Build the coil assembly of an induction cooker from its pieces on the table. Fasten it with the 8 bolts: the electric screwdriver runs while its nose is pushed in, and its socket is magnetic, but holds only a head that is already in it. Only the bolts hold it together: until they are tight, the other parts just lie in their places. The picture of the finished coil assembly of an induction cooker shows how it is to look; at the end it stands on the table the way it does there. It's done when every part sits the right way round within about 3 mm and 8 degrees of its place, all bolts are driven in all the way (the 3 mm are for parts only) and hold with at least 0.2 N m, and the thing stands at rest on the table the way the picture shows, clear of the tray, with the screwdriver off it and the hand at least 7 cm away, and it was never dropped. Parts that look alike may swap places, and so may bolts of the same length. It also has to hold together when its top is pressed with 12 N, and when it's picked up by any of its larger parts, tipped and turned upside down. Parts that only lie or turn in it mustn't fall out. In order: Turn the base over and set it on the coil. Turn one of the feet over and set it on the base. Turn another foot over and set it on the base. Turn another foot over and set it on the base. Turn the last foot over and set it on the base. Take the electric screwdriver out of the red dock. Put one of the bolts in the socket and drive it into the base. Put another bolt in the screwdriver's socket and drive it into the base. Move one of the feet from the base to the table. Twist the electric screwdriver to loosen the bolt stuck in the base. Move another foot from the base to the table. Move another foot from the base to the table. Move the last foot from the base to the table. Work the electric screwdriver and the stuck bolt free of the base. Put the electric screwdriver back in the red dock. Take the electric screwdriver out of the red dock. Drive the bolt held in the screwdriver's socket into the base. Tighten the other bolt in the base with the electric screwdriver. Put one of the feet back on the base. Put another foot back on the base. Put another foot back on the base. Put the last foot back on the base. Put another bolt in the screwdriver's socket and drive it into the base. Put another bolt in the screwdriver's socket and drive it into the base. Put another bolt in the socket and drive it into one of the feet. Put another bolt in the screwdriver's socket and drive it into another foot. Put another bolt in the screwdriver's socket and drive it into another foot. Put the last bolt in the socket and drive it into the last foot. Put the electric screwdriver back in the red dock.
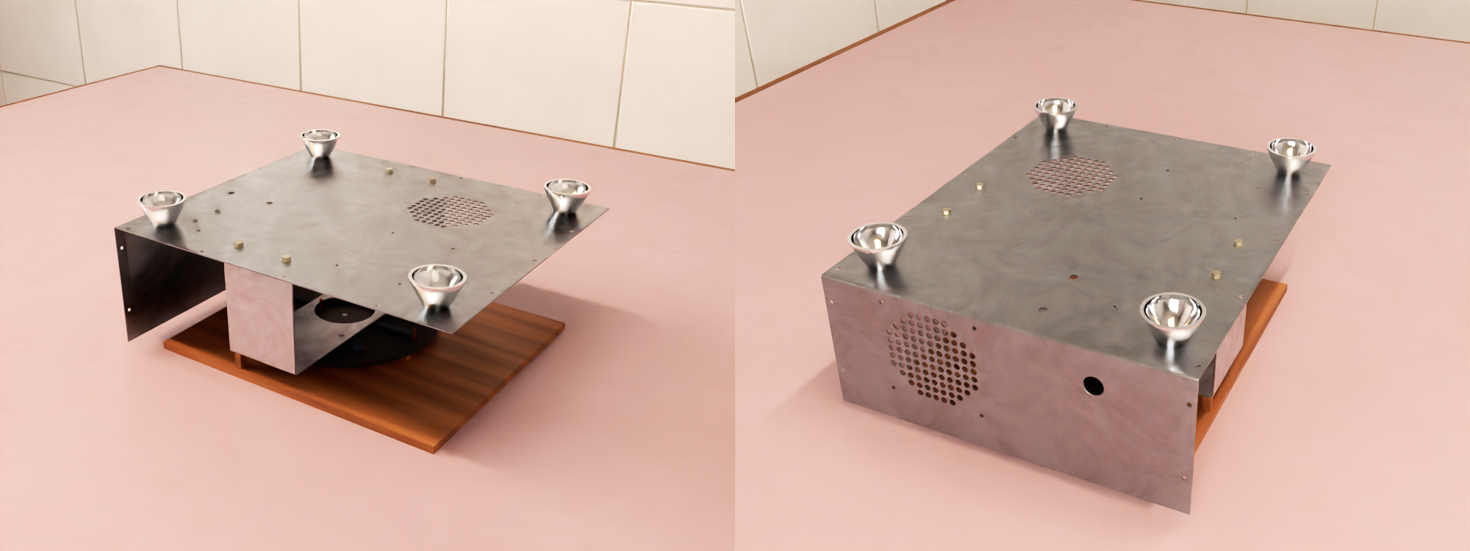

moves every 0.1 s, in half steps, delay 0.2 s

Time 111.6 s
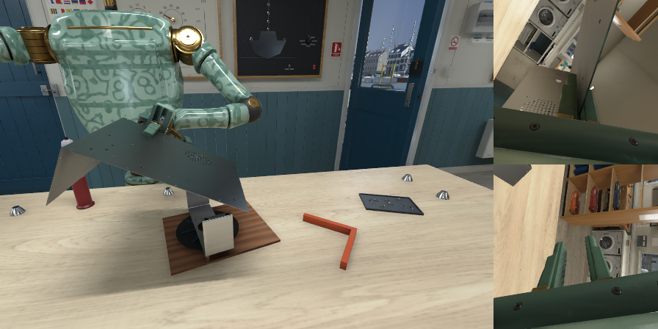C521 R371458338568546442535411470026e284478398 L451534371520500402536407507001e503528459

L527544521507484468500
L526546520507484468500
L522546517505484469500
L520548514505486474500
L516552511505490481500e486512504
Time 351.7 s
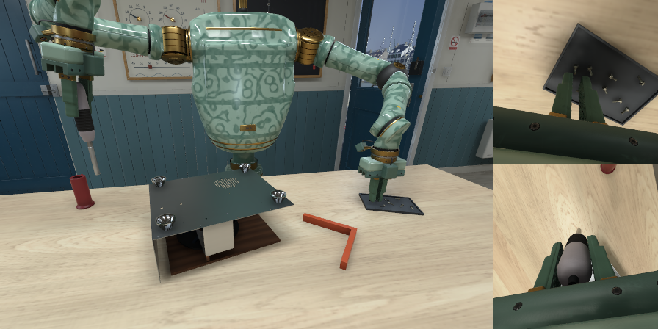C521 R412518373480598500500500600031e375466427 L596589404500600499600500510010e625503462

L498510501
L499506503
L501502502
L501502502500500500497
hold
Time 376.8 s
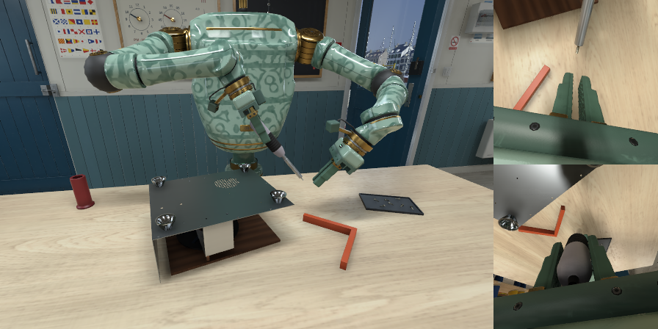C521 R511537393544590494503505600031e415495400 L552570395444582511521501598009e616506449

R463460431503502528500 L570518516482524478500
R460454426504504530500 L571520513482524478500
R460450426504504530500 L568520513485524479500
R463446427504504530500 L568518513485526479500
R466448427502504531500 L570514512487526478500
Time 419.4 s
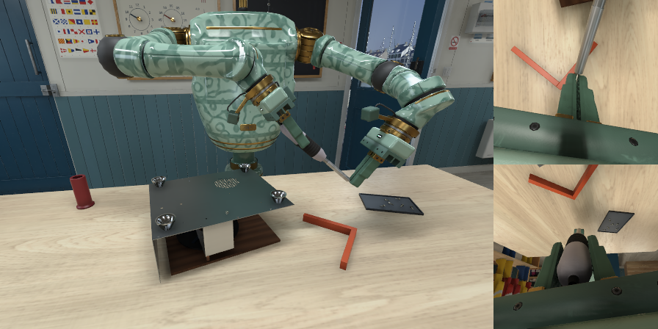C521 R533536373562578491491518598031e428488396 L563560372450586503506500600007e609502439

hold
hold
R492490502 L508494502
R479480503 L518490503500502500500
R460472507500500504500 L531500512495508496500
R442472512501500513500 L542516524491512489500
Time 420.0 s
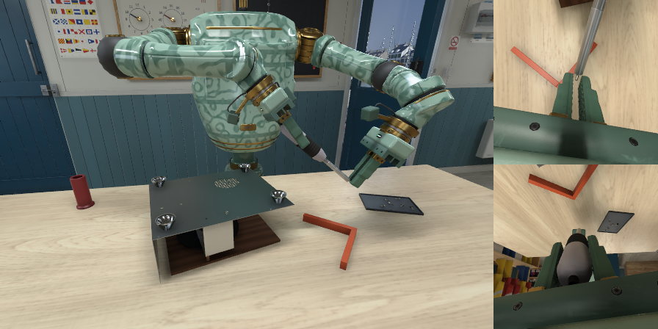C521 R532535373562578491492518598031e426488396 L564559372449586503506500600009e610501439

R424474517502500522500 L554528535490518483500
R410476521501500529500 L565534543488522479500
R400478525503500536500 L569538545488524477500
R397478527504500537500 L568536543489526478500
R399478526504500537500 L569538545491526477500
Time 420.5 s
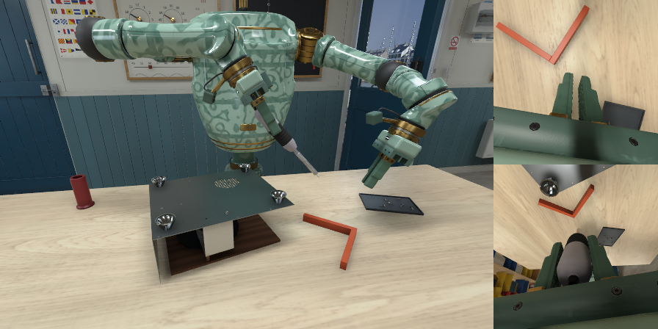C521 R512529377546588491488516598031e415474398 L578565380463593502523507597009e618501449

R400478527504500537500 L569538545491526477500
R400474527504500537500 L567538546493528476500
R397470527503500540500 L568536543493528476500
R398474528503500540500 L565534543494526478500
R403482528504500537500 L560532541498524480500
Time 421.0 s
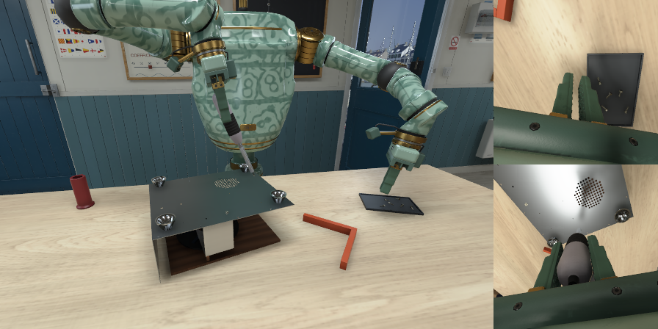C521 R484523384513599494484508598031e406459402 L597576392484599501548507587009e624501460

R415496525503502533500 L546532531499520482500
R431508520503502528500 L532534518499512487500
R458518511501500518500 L518532510499506494500
R481524504502500508500 L507528503
R494516501502500503500 L501518502
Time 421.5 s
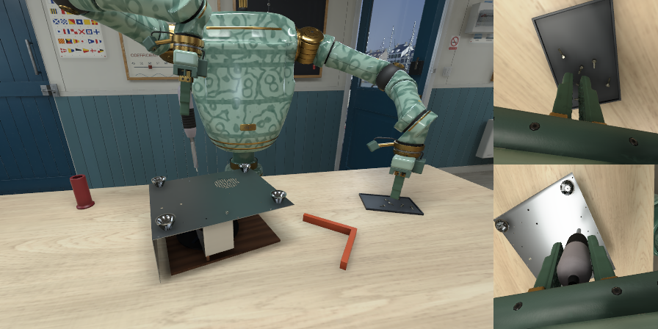C521 R462522390483598496483501598031e402453406 L610586400500600500564500577009e626503465

R497504499
hold
R499498503
hold
hold
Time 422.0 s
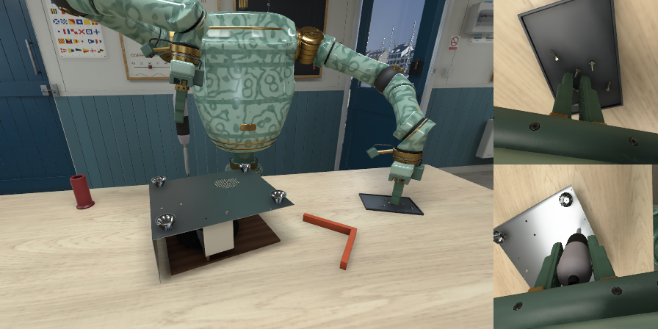C521 R460525390481598496483500598031e402454406 L610589401500600500564500577009e625504465

hold
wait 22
R499504503
R500508504
R499508503
R501506502
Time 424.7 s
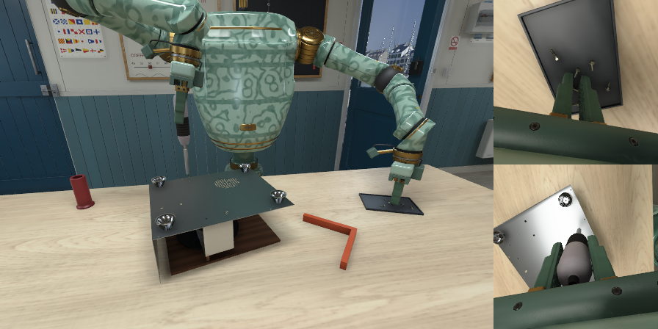C521 R460526390480598497483500598031e402454406 L610589401500600500564500577009e625504465

R501506502
hold
R498500501
hold
hold
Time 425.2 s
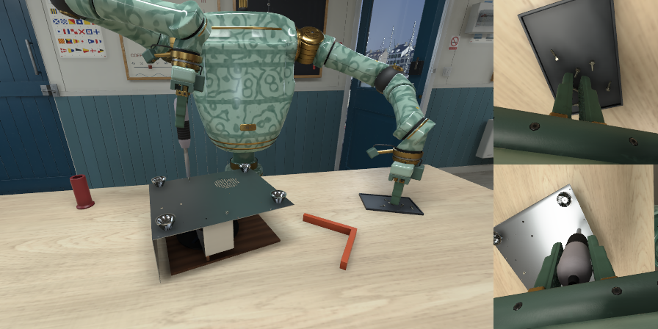C521 R460528390480598497483500598031e402455405 L610589401500600500564500577009e625504465

R501500502
hold
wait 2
R500498500
hold
R500500500
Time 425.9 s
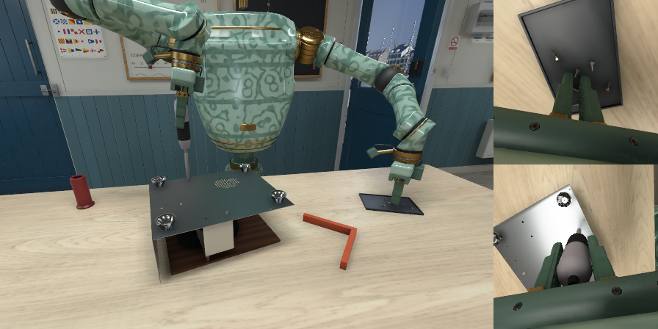C521 R460528390481598497483500598031e402456405 L610589401500600500564500577009e625504465

R498500501
R497500499
R497500499
R499500498
R500502500
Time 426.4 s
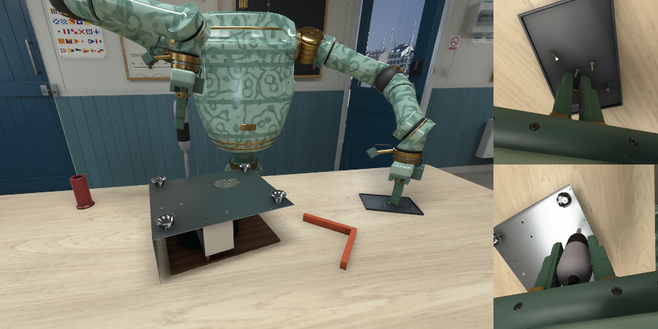C521 R460529390481598497483500598031e402456405 L610589401500600500564500577009e625504465

hold
R501500502
R501500502
R500498500500500500500
hold
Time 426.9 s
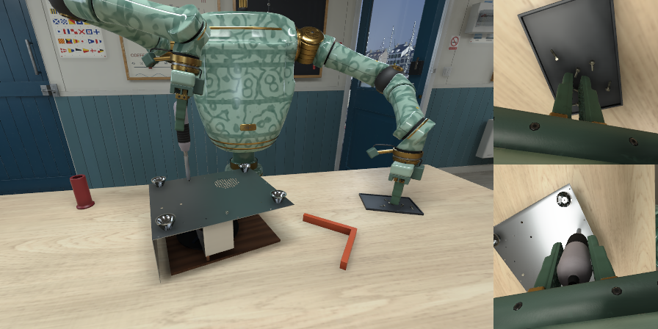C521 R460530390481598497483500598031e402456405 L610589401500600500564500577009e625504465

hold
hold
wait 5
R499500503498500501500
hold
hold
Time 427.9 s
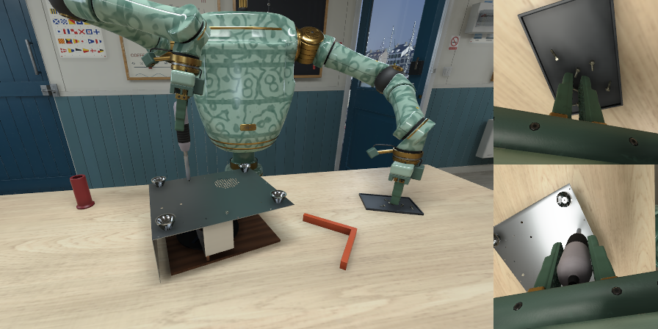C521 R460530390481598497483499598031e402456405 L610589401500600500564500577009e625504465

hold
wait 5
R500504500
R500506500
hold
R497506499
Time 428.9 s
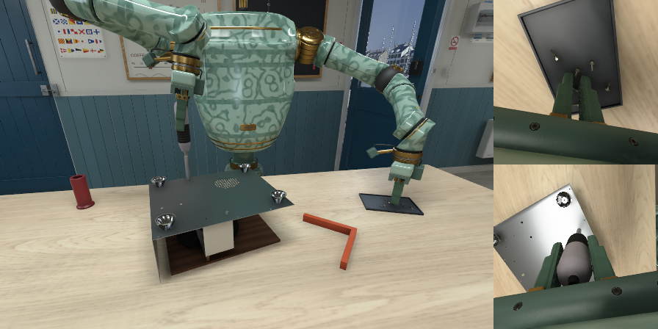C521 R460530390480598497483500598031e403456405 L610589401500600500564500577009e625504465

hold
R498506501
R500506500
R500506500
hold
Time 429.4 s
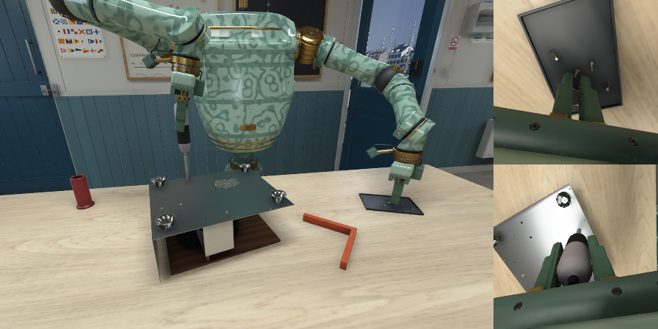C521 R460530390480598497483499598031e402457405 L610589401500600500564500577009e625504465

R497508499
hold
hold
hold
R498508501
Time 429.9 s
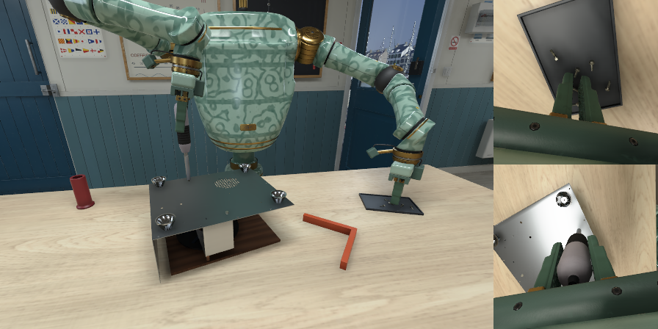C521 R460531390481598497483500598031e402457405 L610589401500600500564500577009e625504465

hold
hold
hold
hold
hold
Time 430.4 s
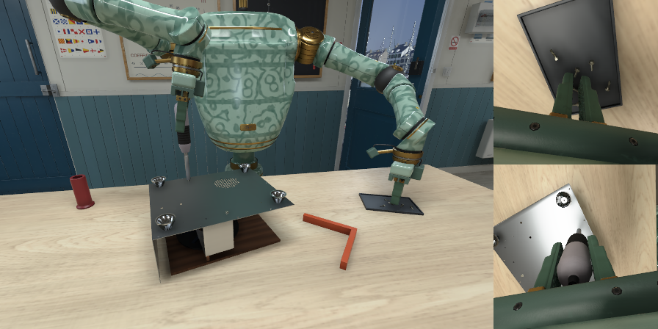C521 R460531390480598497483500598031e403457405 L610589401500600500564500577009e625504465

hold
hold
hold
hold
hold
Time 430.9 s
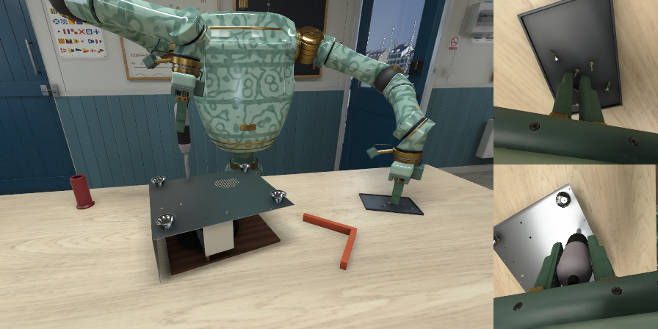C521 R460531390480598497483500599031e402457405 L610589401500600500564500577009e625504465

hold
R499506498
R499504498
R497502499498500501500
R498500501
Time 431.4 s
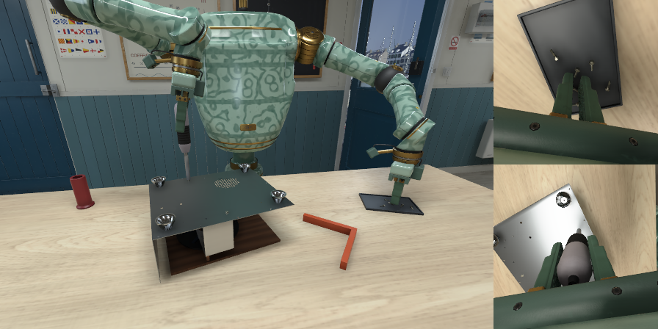C521 R460530390480598497483500598031e403457405 L610589401500600500564500577009e625504465

R497498499
R497496499
hold
R500498500
hold
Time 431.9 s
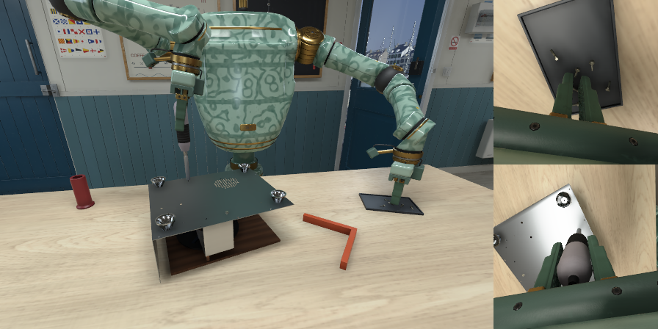C521 R460530390480598497483500598031e402456405 L610589401500600500564500577009e625504465

hold
hold
hold
hold
hold
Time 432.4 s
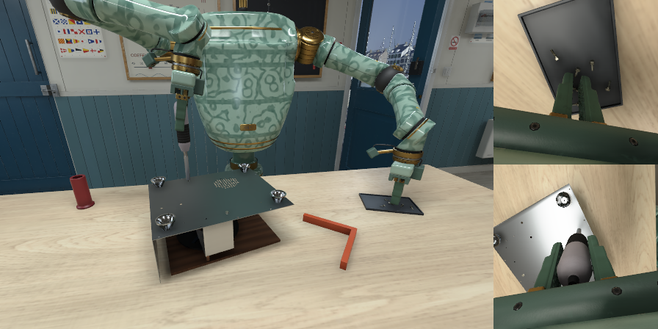C521 R460530390480598497483500598031e403456405 L610589401500600500564500577009e625504465

hold
hold
hold
hold
hold
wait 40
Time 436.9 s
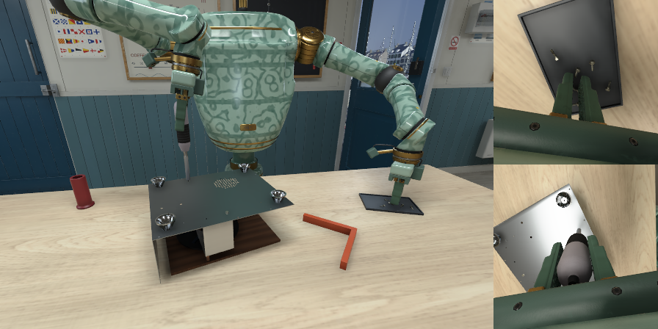C521 R460530390480598497483500598031e403456405 L610589401500600500564500577009e625504465

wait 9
R498496501
hold
hold
hold
hold
hold
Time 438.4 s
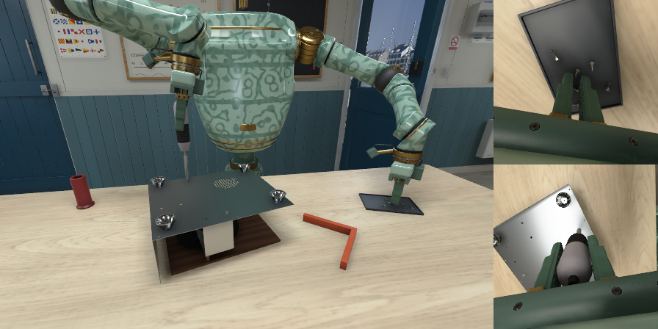C521 R460530390480598496483500598031e402456405 L610589401500600500564500577009e625504465

hold
R501500502
R501502502
hold
R498502501
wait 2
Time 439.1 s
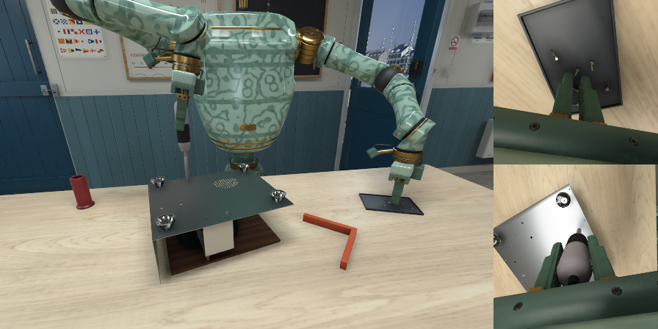C521 R460530390480598496483500598031e403456405 L610589401500600500564500577009e625504465

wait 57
R502500503
R505498504
hold
R501496502
hold
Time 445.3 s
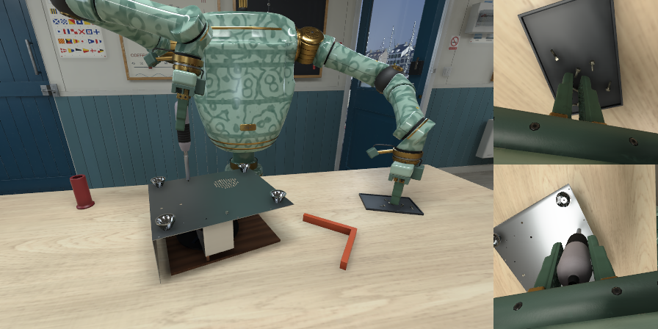C521 R460530390479598496483500598031e403456404 L610589401500600500564500577009e625504465

R501498502
R501500502
hold
R497502499
hold
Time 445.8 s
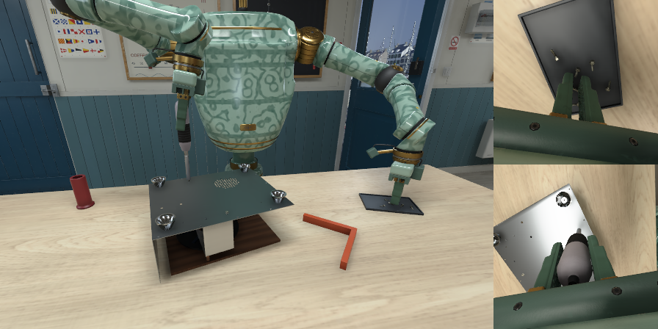C521 R461530390479598496483500598031e403456404 L610589401500600500564500577009e625504465

R496502500
hold
hold
hold
hold
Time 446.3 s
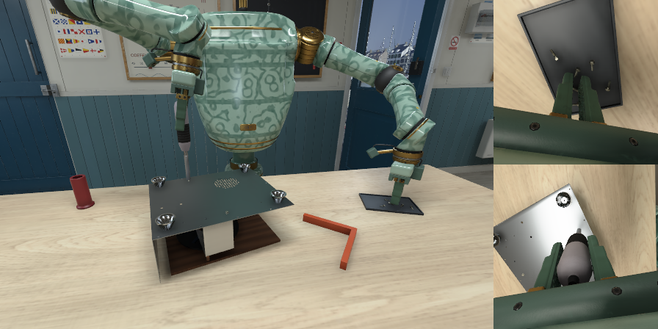C521 R460530390480598496483500598031e402456405 L610589401500600500564500577009e625504465

hold
hold
hold
hold
hold
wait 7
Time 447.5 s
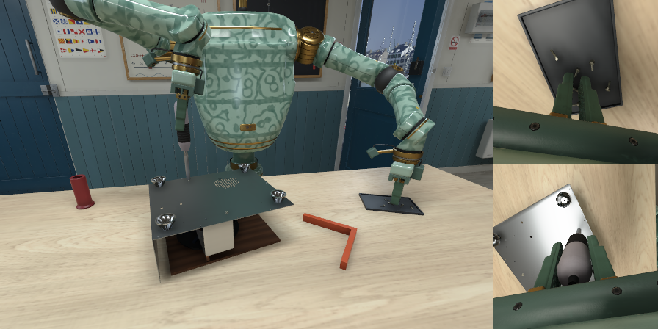C521 R460530390480598496483500598031e402456405 L610589401500600500564500577009e625504465

hold
hold
hold
hold
hold
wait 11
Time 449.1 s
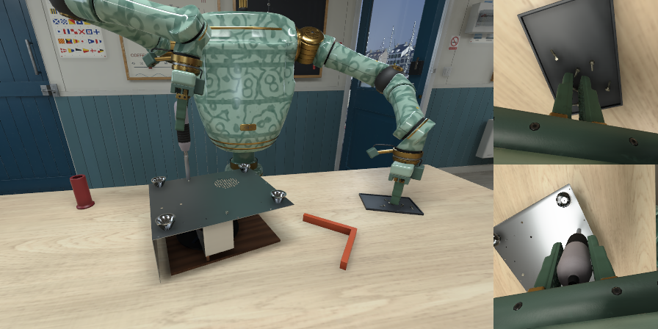C521 R460530390480598496483500598031e402456405 L610589401500600500564500577009e625504465

hold
hold
hold
hold
hold
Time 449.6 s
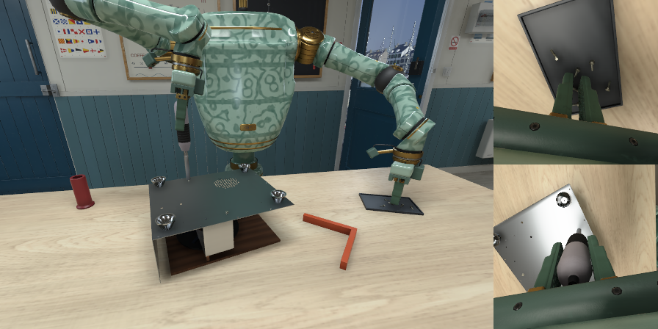C521 R460530390480598496483500598031e402456405 L610589401500600500564500577009e625504465

hold
hold
hold
hold
hold
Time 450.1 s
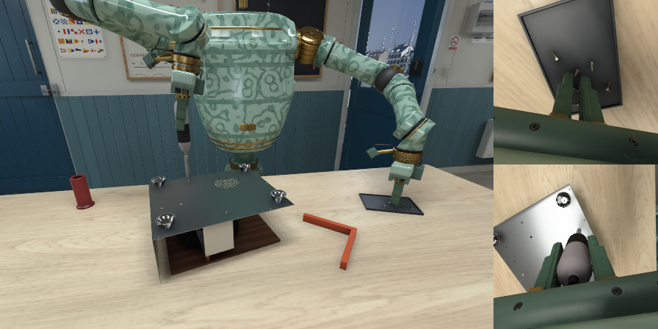C521 R460530390480598496483500598031e402456405 L610589401500600500564500577009e625504465

hold
hold
hold
hold
hold
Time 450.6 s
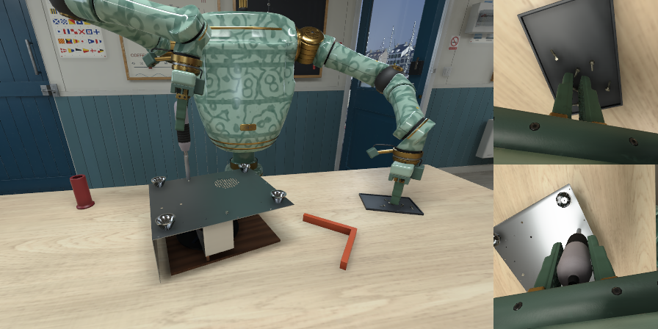C521 R460530390480598496483500598031e402456405 L610589401500600500564500577009e625504465

hold
hold
hold
hold
hold
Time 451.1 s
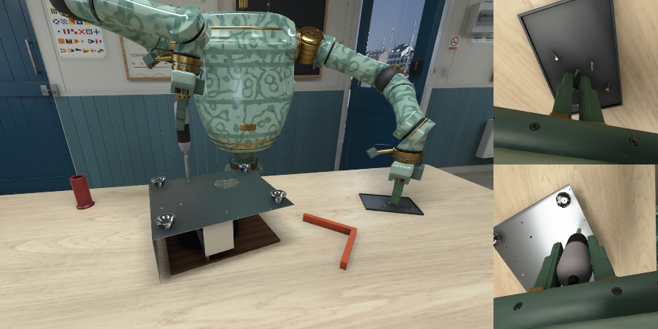C521 R460530390480598496483500598031e402456405 L610589401500600500564500577009e625504465

hold
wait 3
R498500497
R497498495
hold
R499496498
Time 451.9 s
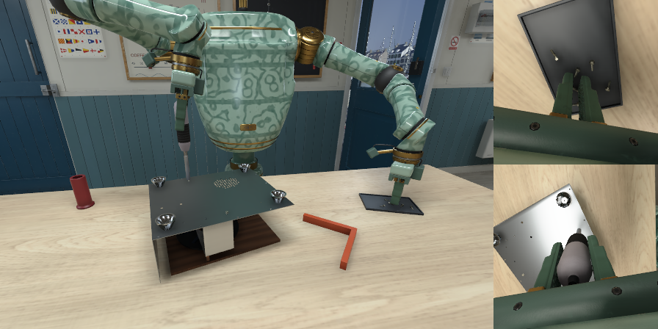C521 R460530390480598497483499598031e402456405 L610589401500600500564500577009e625504465

hold
hold
hold
R500500500
R499502503
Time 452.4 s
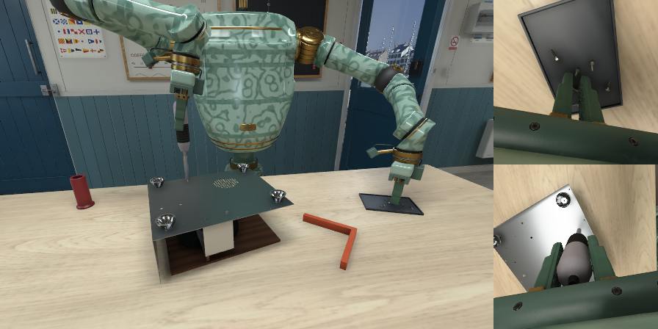C521 R460530390480598497483500598031e403456405 L610589401500600500564500577009e625504465

R501502506
hold
hold
hold
hold
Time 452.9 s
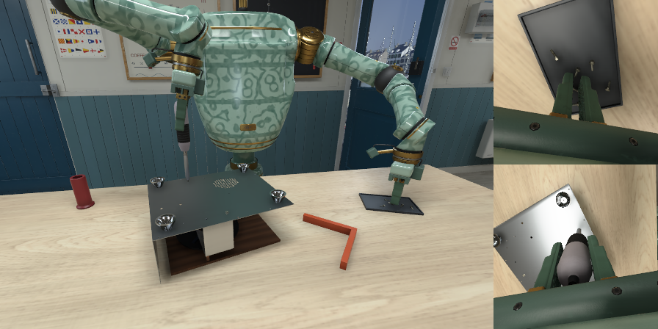C521 R460530390479598496483501598031e403456405 L610589401500600500564500577009e625504465

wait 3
R501504502
R501506502
R499506503
R499506503
R499508503
hold
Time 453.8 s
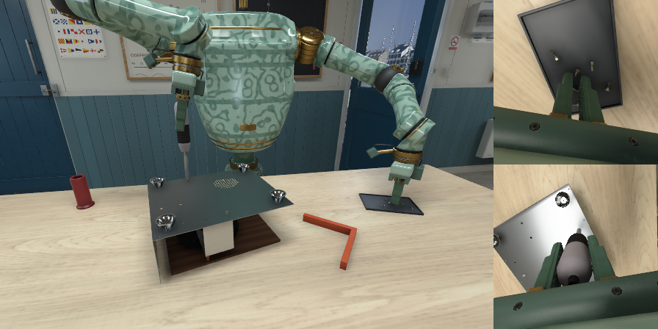C521 R460530390479598496483501599031e403456405 L610589401500600500564500577009e625504465

hold
R501506502
R501508502
hold
hold
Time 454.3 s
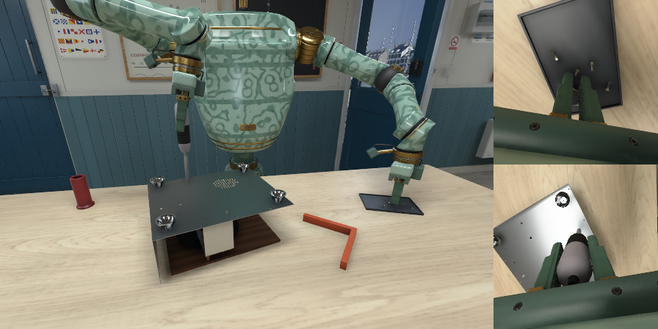C521 R460530390479598496483501599031e403456404 L610589401500600500564500577009e625504465

hold
R498508501
hold
R498506501
hold
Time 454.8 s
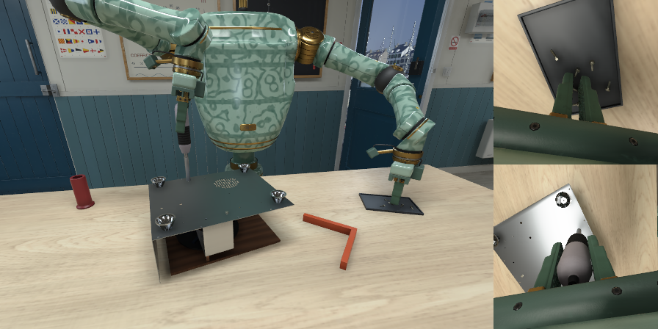C521 R460531390480598496483500599031e403457404 L610589401500600500564500577009e625504465

hold
hold
Re499512498
R498506501
R498508501
